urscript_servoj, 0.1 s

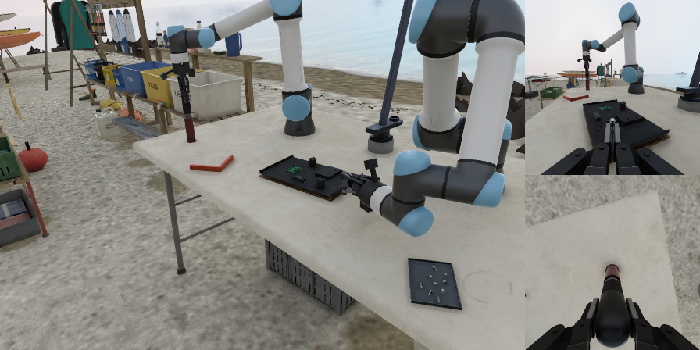R joints -47 4 105 109 90 -32, 499 -694 214, 0 0 -100, -26 -97 0, 36. L joints -21 32 115 57 36 0, 454 219 96, -25 -97 0, -97 25 0, 3. Camera 1263 898 590, -54 -73 -41, -79 61 -6
servoj([-0.8194, 0.0730, 1.8411, 1.9105, 1.5688, -0.5577]) # right
rq_move(147) # right
servoj([-0.3681, 0.5556, 2.0109, 0.9917, 0.6228, -0.0059]) # left
rq_move(247) # left

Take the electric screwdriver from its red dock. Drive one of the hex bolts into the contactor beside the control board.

servoj([-0.8189, 0.0692, 1.8311, 1.8963, 1.5697, -0.5572]) # right
rq_move(193) # right
rq_move(244) # left
